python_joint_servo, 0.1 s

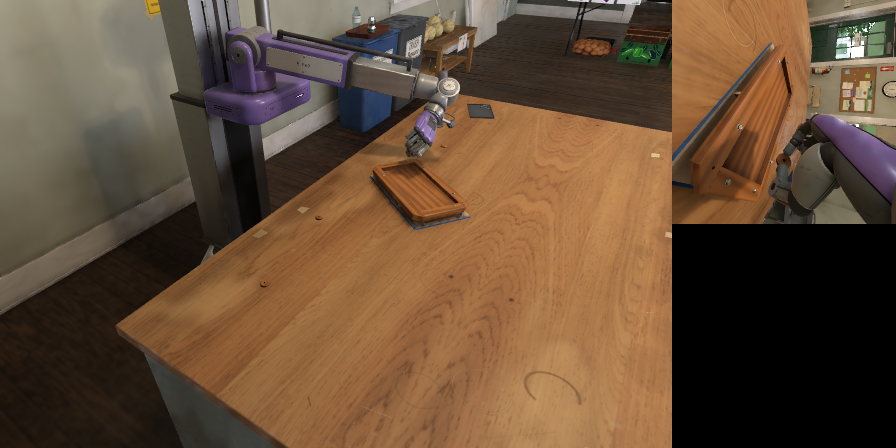R joints -17 82 177 -51 -106 52, 628 26 88, -58 -42 -70, 59 -81 -1, 0, tips 18 34 104, 19 63 105, 7 33 71, -8 29 64, -17 31 57. Torso joints 595. Base. Camera 1160 -1100 698, -47 67 -58, 82 57 -2
arm.servo_j([-0.301, 1.427, 0.177, -0.893, -1.846, 0.900])
arm.gripper.move(0.000)
arm.move_thumb(0.018, 0.034, 0.104)
arm.move_index(0.019, 0.063, 0.105)
arm.move_middle(0.007, 0.033, 0.071)
arm.move_ring(-0.008, 0.029, 0.064)
arm.move_little(-0.017, 0.031, 0.057)
torso.move(0.595)
base.move(0.000, 0.000, 0.000)

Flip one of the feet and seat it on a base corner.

arm.servo_j([-0.265, 1.379, 0.204, -1.008, -1.822, 0.768])
arm.move_thumb(0.019, 0.039, 0.102)
arm.move_index(0.020, 0.057, 0.102)
arm.move_middle(0.007, 0.033, 0.070)
arm.move_ring(-0.008, 0.029, 0.063)
arm.move_little(-0.017, 0.031, 0.058)
